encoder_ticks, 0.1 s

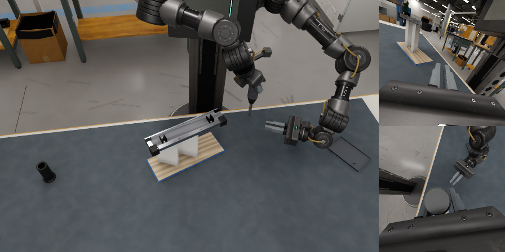R joints 113 -10 -103 73 -49 45 60, 454 182 323, -32 41 -85, 75 66 4, 37. L joints 60 54 -94 76 -30 75 -148, 454 269 111, -21 -97 -6, -97 21 9, 9. Torso joints 722. Base. Camera 1267 30 1099, -62 -6 -78, -10 99 1
3328,1930,876,2874,1488,2559,2726,37,2727,2667,977,2911,1704,2900,362,9,722,0,0,2048

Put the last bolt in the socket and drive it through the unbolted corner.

3331,2008,889,2930,1475,2512,2745,27,2765,2703,955,2887,1644,2841,440,10,722,0,0,2048
